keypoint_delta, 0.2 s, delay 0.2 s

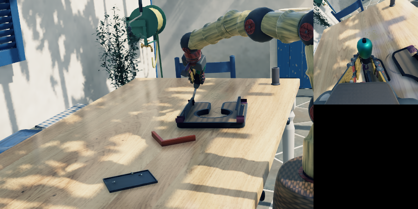R 148 447 2023, 12 69 72, 85 30 -43, 30. Base. Camera 591, -2 26 96, 100 8 0

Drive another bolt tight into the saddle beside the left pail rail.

R522499496509506491457492516 B500500500
